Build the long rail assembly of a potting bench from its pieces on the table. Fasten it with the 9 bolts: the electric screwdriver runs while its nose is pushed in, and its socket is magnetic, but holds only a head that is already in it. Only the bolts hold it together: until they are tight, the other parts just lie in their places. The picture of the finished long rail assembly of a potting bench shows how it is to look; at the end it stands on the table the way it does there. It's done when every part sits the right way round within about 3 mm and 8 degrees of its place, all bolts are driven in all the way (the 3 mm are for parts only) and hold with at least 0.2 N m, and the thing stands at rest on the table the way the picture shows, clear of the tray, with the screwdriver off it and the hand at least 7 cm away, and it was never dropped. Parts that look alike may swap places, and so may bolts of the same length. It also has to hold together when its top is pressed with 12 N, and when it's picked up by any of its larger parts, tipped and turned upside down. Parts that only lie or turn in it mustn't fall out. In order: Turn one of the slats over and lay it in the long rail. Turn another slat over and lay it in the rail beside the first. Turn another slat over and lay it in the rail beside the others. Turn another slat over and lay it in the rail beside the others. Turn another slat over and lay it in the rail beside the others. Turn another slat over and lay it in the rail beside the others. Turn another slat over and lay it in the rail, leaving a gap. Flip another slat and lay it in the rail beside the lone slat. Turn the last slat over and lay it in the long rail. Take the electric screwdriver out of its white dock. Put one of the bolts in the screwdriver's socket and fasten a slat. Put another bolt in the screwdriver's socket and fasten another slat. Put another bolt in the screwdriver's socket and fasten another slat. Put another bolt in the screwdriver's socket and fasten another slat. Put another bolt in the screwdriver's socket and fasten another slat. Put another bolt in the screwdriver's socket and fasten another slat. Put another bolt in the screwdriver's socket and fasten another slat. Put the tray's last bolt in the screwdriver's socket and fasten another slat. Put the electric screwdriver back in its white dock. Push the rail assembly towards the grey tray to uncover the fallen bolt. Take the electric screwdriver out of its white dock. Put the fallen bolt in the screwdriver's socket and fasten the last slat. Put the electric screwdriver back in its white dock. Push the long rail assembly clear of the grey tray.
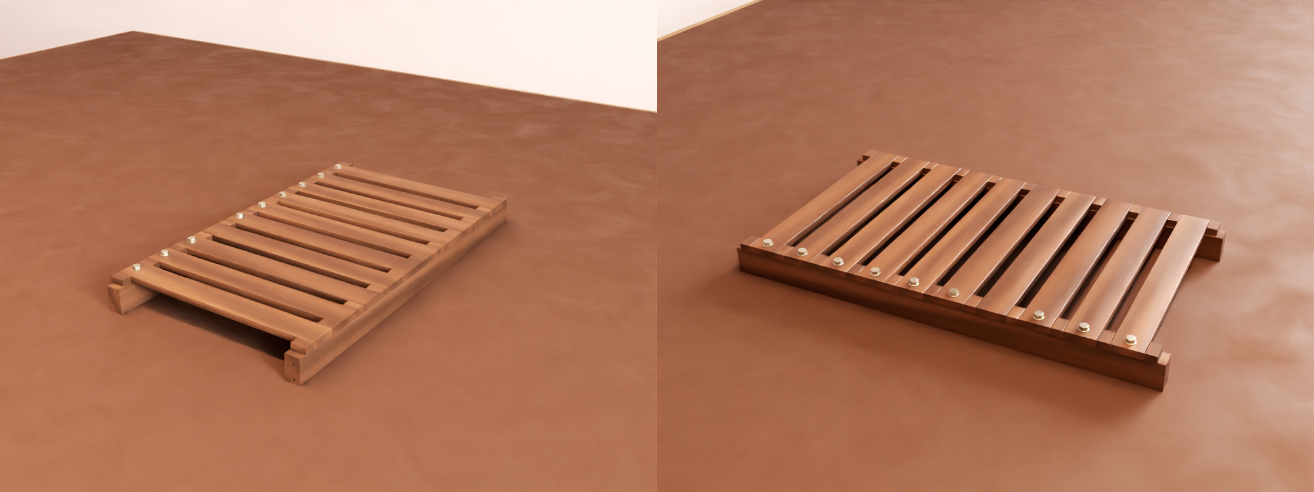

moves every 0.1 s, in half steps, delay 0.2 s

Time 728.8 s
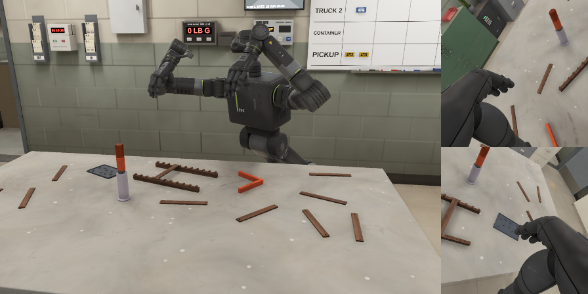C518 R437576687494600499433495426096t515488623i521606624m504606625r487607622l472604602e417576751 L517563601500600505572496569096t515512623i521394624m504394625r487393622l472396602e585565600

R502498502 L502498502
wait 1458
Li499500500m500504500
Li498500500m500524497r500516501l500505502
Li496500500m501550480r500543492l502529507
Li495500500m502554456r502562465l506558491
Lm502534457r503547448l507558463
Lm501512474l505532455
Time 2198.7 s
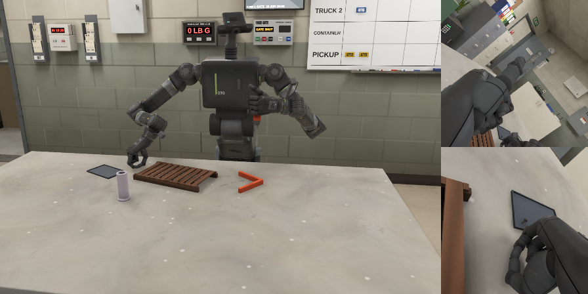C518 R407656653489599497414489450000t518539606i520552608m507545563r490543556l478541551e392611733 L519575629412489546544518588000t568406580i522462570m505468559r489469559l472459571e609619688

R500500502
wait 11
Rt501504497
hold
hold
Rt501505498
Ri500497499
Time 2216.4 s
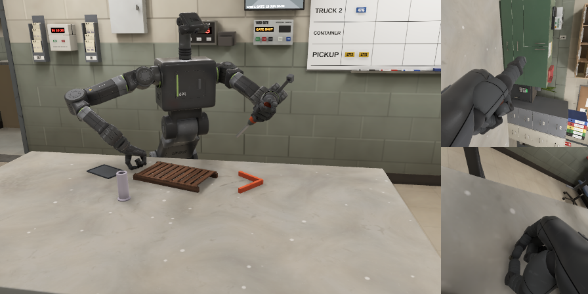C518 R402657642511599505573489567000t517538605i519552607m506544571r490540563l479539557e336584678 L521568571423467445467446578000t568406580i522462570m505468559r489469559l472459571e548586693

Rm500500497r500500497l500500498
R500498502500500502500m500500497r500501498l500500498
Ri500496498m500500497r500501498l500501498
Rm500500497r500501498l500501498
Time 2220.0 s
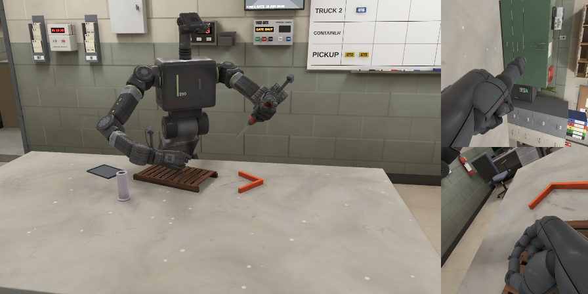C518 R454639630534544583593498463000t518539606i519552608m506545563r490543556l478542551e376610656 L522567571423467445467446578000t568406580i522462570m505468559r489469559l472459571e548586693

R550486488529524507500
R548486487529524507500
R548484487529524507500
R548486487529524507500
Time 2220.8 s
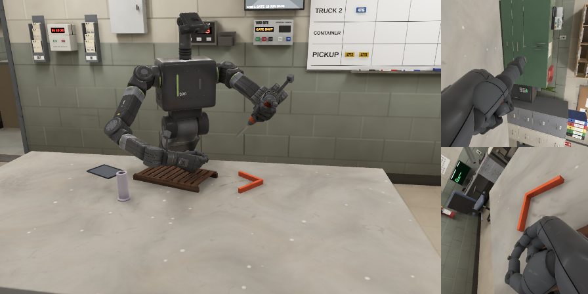C518 R476631626559512580575530440000t518539606i519552608m506545563r490543556l478542551e384613656 L522568571423467445467446578000t568406580i522462570m505468559r489469559l472459571e548586693

R546484489529526507500e507496495
R546484489529526507500
R546484489529524507500
R549486492529524507500
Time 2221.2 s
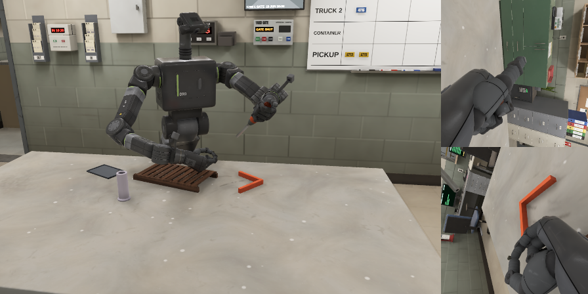C518 R488627624572499569561547437000t518539606i519552608m506545563r490543556l478542551e387613655 L522567571423467445467446578000t568406580i522462570m505468559r489469559l472459571e548586693

R547486491527524507500
R537488494523518507500
R523490497516512504500
R510492499508508501500
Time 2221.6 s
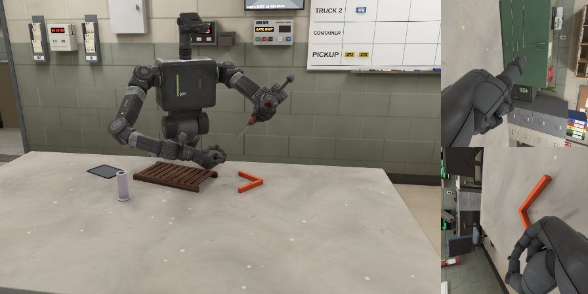C518 R498623621583490555548563439000t518539606i519552608m506545563r490543556l478542551e389612654 L522568571423467445467446578000t568406580i522462570m505468559r489469559l472459571e548586693

hold
R500498502
hold
hold
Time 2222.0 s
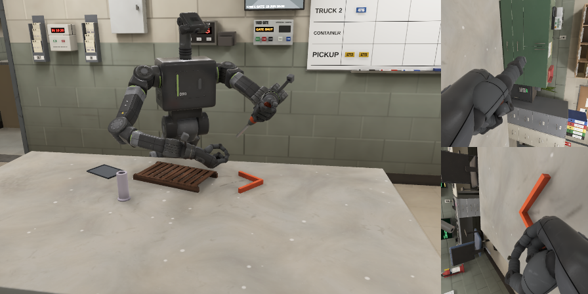C518 R501622621585488551545567441000t518539606i519552608m506545563r490543556l478542551e390612653 L522568571423467445467446578000t568406580i522462570m505468559r489469559l472459571e548586693

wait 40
R500498502500500502500 L498498504
L489506509502500496500
R500496502498502504500 L480518512503500492500
R502498502495506505500 L468530518505498489500
R502496502495508507500 L461538522508498487500
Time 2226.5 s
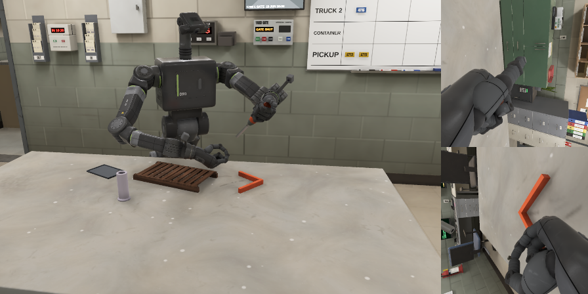C518 R501622620585489551544567441000t518539606i519552608m506545563r490543556l478542551e389611653 L521568571423468445467446577000t568406580i522462570m505468559r489469559l472459571e549586693

R500498502495510507500 L457544523508500485500
R500496502495508507500 L459540521506500485500
R500498502495506505500 L465534520506500487500
R500498502498504504500 L478520516505500491500
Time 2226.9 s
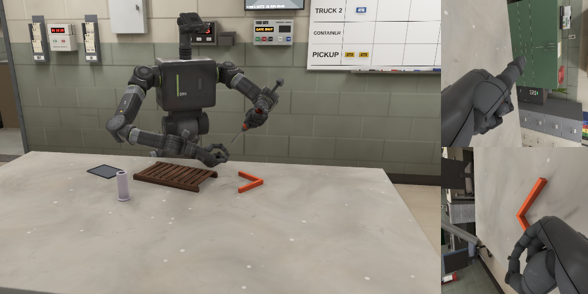C518 R502622620588495547538567436000t518539606i519552608m506545563r490543556l478542551e387609652 L514577575421477443461446575000t568406580i522462570m505468559r489469559l472459571e551590697

L491508509503500494500
hold
hold
hold
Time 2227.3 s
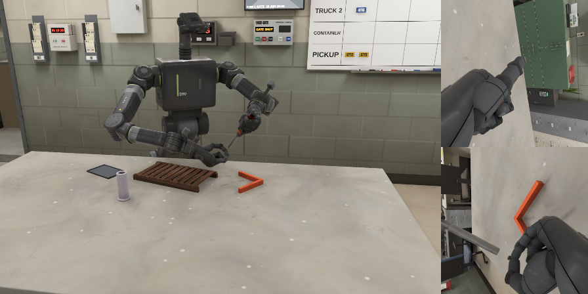C518 R502623621590498544534567434000t518539606i519552608m506545563r490543556l478542551e386607651 L509583577420485442457447573000t568406580i522462570m505468559r489469559l472459571e552592698

hold
L498496504
hold
hold
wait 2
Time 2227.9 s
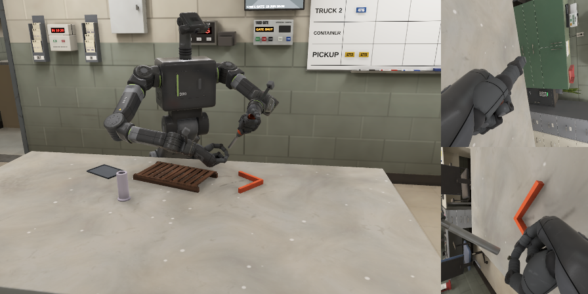C518 R502623621590498544534567434000t518539606i519552608m506545563r490543556l478542551e386607651 L508583577420485442457447574000t568406580i522462570m505468559r489469559l472459571e552592698

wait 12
Rt500504498
hold
hold
hold
hold
Ri501496497
hold
hold
hold
hold
